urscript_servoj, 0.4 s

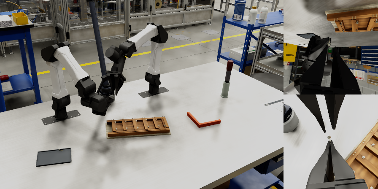R joints 21 -5 135 47 36 80, 210 -67 120, -26 77 -58, 87 44 20, 2. L joints 77 -9 117 28 112 17, 194 -40 143, 51 -53 -68, 75 65 6, 14. Camera 1417 -640 873, -75 47 -48, 52 85 2
servoj([0.3659, -0.0943, 2.3549, 0.8186, 0.6249, 1.3992]) # right
rq_move(249) # right
servoj([1.3388, -0.1554, 2.0505, 0.4929, 1.9554, 0.3031]) # left
rq_move(207) # left

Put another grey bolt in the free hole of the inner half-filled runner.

rq_move(255) # right
servoj([1.3382, -0.1322, 2.0708, 0.4452, 1.9625, 0.3019]) # left
